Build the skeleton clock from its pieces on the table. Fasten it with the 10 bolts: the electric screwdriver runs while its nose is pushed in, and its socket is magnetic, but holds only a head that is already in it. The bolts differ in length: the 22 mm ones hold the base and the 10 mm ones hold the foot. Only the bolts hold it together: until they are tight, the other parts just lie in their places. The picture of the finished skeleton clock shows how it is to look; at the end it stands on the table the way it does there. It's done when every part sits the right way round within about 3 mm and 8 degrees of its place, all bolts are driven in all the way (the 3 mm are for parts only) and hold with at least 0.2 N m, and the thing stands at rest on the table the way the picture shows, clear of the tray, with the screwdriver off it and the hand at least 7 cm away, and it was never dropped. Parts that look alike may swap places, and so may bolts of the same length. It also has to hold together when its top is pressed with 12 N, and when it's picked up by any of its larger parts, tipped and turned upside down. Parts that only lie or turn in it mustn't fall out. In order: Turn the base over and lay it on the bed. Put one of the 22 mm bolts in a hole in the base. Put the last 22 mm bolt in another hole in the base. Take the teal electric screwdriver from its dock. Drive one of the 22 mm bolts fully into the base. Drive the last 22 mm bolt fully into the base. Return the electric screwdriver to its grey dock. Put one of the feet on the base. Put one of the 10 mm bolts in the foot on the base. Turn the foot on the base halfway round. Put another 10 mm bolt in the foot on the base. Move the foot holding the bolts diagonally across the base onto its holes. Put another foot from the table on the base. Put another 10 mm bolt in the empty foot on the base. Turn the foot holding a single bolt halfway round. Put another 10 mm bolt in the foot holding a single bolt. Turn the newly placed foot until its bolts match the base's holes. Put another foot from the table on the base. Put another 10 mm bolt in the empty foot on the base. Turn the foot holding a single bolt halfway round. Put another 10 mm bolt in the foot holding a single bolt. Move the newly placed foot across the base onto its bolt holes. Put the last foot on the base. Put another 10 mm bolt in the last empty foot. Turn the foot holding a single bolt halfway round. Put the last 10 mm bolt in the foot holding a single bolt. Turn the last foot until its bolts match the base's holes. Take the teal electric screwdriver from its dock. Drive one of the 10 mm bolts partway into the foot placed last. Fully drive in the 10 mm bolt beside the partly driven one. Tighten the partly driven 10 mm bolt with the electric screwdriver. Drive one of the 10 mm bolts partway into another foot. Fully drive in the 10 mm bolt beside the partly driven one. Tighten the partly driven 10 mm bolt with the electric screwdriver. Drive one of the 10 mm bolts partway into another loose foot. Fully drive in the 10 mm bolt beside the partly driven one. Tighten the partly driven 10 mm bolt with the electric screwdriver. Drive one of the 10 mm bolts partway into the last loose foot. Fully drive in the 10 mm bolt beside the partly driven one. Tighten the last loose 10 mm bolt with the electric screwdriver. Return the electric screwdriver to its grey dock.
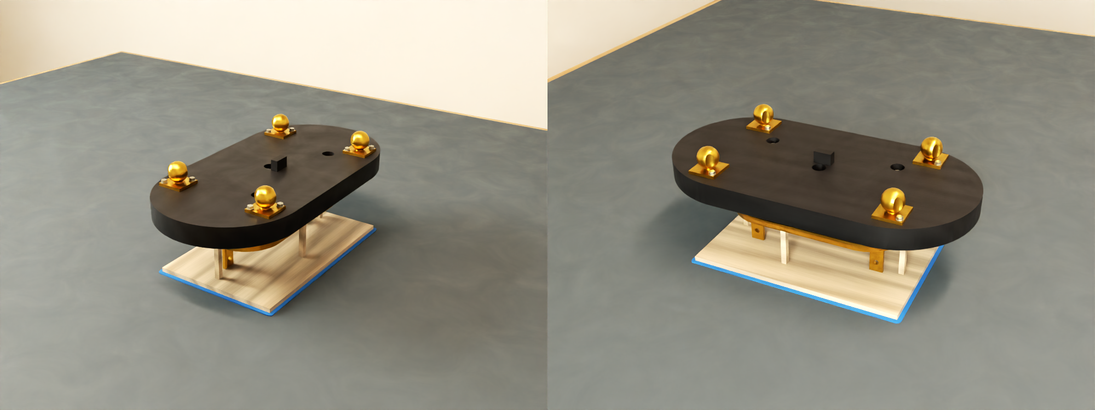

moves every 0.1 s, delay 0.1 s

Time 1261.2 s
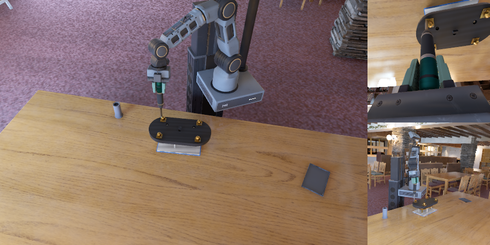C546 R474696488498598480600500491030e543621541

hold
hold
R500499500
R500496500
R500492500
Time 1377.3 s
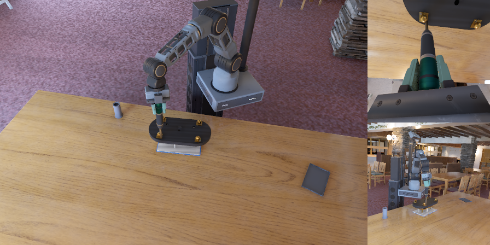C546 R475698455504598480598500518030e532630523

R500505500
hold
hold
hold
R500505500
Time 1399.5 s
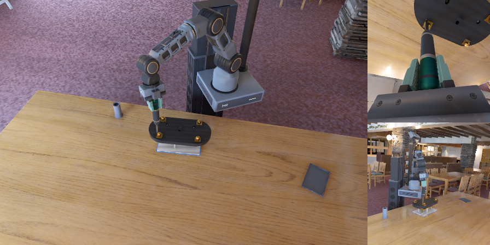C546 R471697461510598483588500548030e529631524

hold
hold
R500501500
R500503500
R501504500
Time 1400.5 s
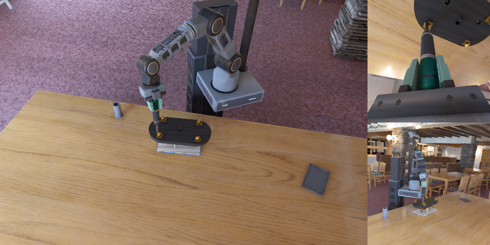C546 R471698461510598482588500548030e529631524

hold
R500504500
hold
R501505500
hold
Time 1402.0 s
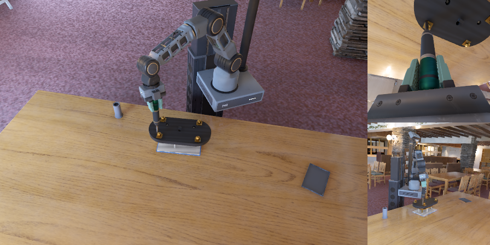C546 R471699461510598482588500548030e529631524

hold
hold
hold
R500505500
hold
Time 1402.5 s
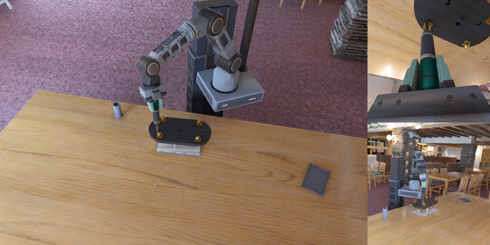C546 R471699461510598482587500549030e529631524

hold
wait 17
R500504500
R500501500
R500497500
R501493500
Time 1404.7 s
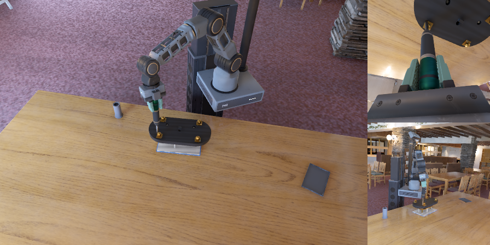C546 R471699461510598482588500548030e529631524

R501490500
R500485501
R499487502
R498492503
R498495503
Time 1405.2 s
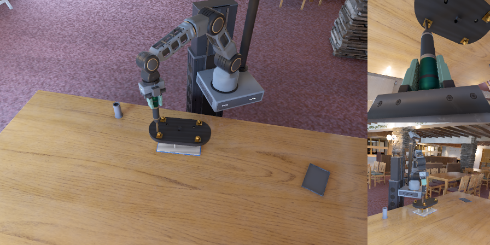C546 R471694461510598483588499548030e529630525

hold
hold
R500499500
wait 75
R500497500
R501494500
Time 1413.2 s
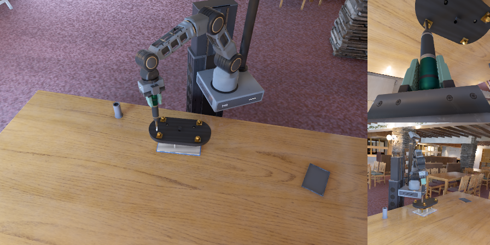C546 R470693462510598483588499548030e529630525

R511493499500493500500
R525495497500483500500
R536497496500477500500
R541498495500473500500
R542499495500471500500
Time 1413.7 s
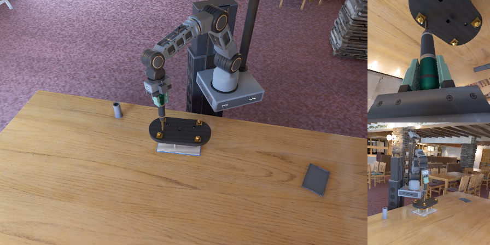C546 R480690461513598485575500566030e534628526

R542500495500472500500
R543499495501472499500
R544499494501471499500
R542500494500472500500
R539500495500474500500
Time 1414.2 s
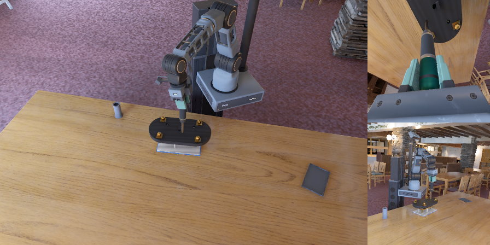C546 R504691457519598495529499596030e543625527

R527502498500482499500
R512504499500492499500
R502503500
hold
R500499500
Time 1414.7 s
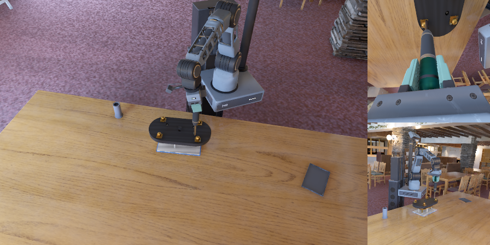C546 R516692456520598500502499600030e547624527

hold
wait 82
R500499500500499500500
R500499500500497500500
R500499500500493500500
R501499501500488500500
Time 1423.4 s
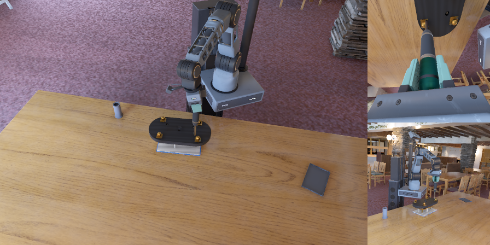C546 R516692456520598501499499600030e547624527

R501499501500483501500
R500499500500480501500
R500499500500481500500
R500499501500483500500
R500499501500486500500
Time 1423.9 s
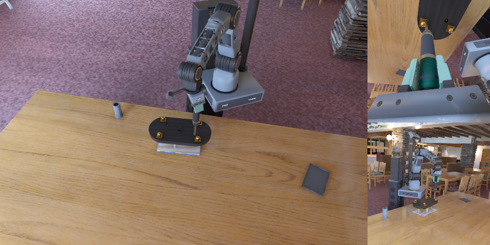C546 R516692456518598507466499594030e546625525

R501499500500491500500
R500499500500495500500
hold
hold
R500499500
hold
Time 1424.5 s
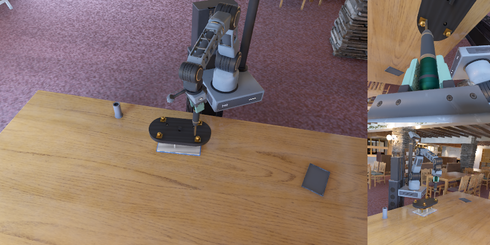C546 R516692456517598510455499589030e546625525

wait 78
R502500501
R505501502
R506504502
R503508500
R501508500
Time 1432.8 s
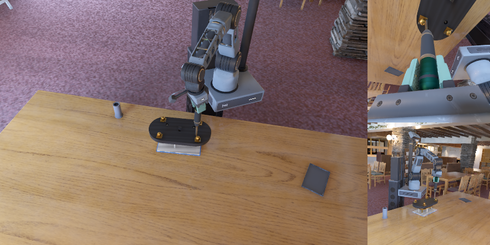C546 R518694457517598510455499589030e547625525

R501504500
R501501500
R500501500
R500501500
R500500500
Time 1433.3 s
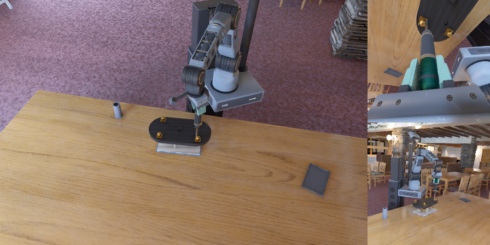C546 R518697457517598510455499589030e547625525

R499500500
R499501501
hold
R500499500
R500499500
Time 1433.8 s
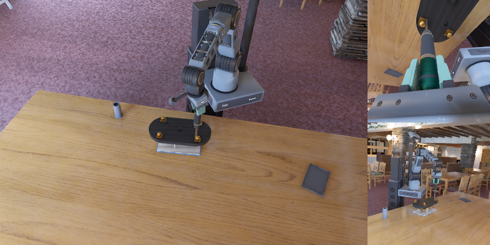C546 R518697457517598509455499589030e547625525

hold
hold
hold
hold
hold
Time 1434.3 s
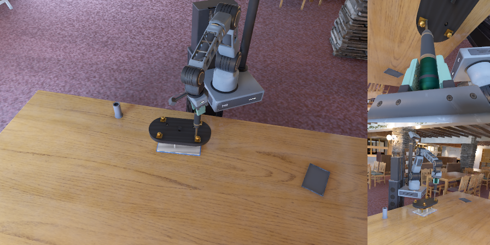C546 R518697457517598510455499589030e547625525

hold
hold
hold
hold
hold
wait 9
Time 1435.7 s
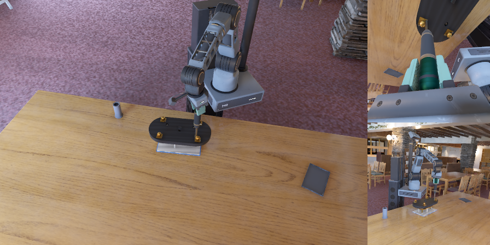C546 R518697457517598509455499589030e547625525

hold
R500500500
R500501500
R500503500
R500504500
R500504500
R500504500
hold
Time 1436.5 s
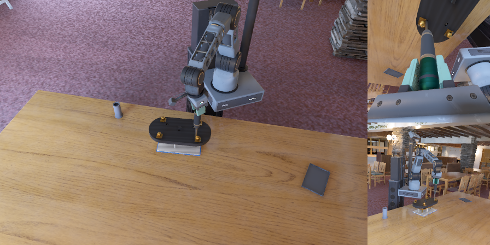C546 R518697457517598510455499589030e547625524

hold
hold
hold
hold
hold
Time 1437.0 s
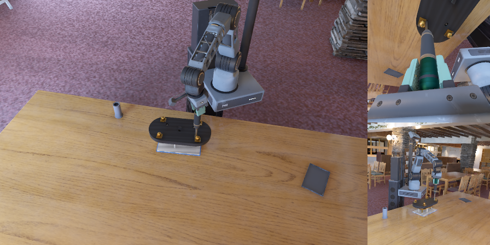C546 R518698457517598509455499589030e547625524

R501503500
hold
hold
R500503500500500499500
hold
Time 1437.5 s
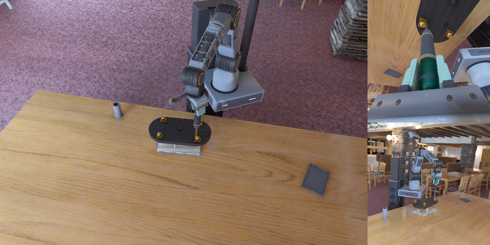C546 R518698457517598509455499589030e547625524

hold
hold
hold
hold
hold
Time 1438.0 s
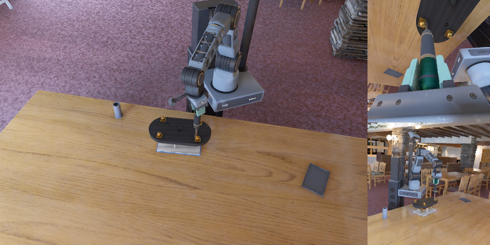C546 R518698457517598509455499589030e546625524

hold
hold
hold
hold
hold
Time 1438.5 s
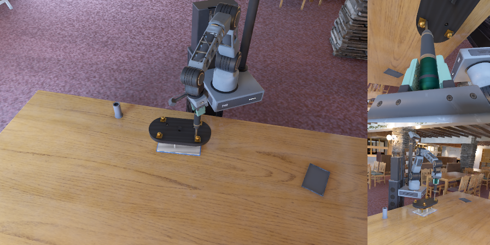C546 R518698457517598509455499589030e546625524

R501501500
R501498500
R500495500
R500491500
R500487500
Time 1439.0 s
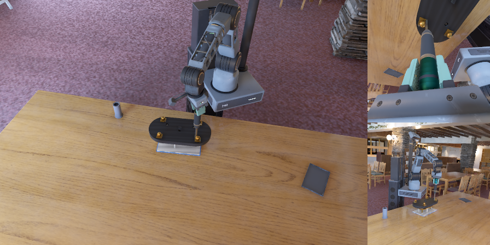C546 R518697457517598510455499589030e547625525

R499489500
R497492499
R496494498
R497496498
hold
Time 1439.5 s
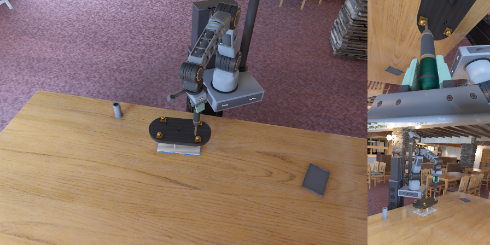C546 R516692456518598509455500589030e546625525

hold
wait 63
R500497500500499500500
R501494499
R506494493500493500500
R512496485500484500500
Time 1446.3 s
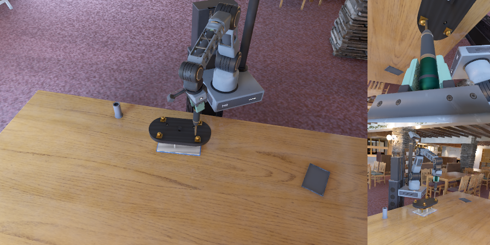C546 R517691456518598510454499589030e546625525

R511501485500485500500
R506504491500492500500
R502504498500497500500
R500501500
hold
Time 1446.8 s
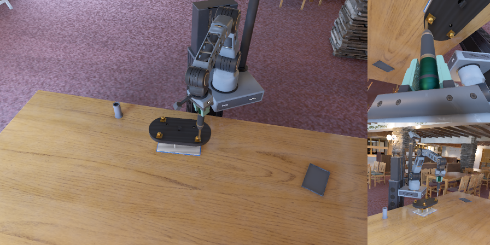C546 R521692451515598513438499578030e547627520

hold
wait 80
R501500500
R503501501
R504503503
R504507503
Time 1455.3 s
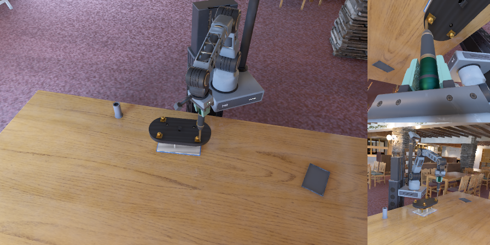C546 R521693451515598513438499579030e547627520

R502509502
R501507501
R500503500
R500501500
R500501500
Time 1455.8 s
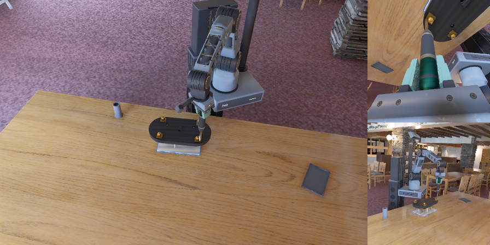C546 R522696452515598513438499579030e547626520

R500500499
R499500499
hold
R499500499499500500500
hold
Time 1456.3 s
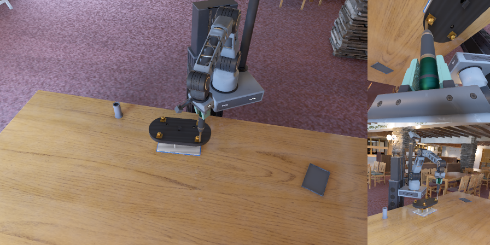C546 R522697451515598513438499579030e547627520

hold
hold
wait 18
R500500500
R500502500
R500503500
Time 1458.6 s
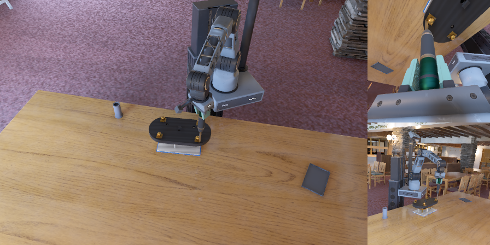C546 R522697451515598513438499579030e547627520

hold
R500503500
R500504500
hold
hold
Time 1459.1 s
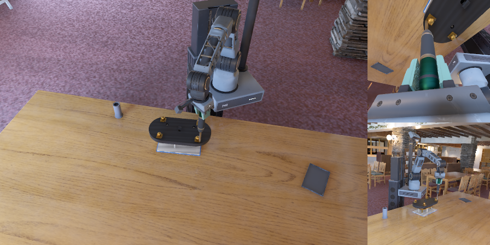C546 R522698451515598513438499579030e547627520

hold
R500504500
hold
hold
hold
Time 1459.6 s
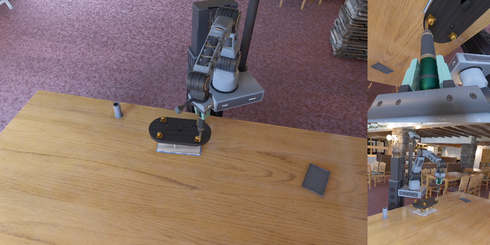C546 R522698451515598513438499579030e547627520

R500504500
hold
hold
hold
hold
